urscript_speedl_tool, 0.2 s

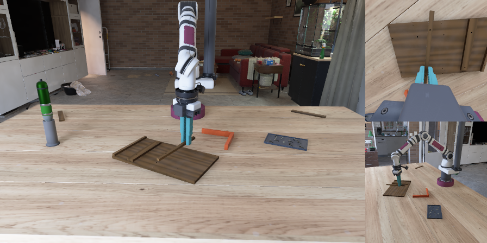R 11 343 768, -1 100 9, -77 -6 63, 9. Camera 410, 0 34 94, 100 0 0

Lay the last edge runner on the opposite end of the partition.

speedl(in_tool([-0.053, -0.199, 0.029, 0.08, 0.16, -0.41]), a=5)
rq_move(255)
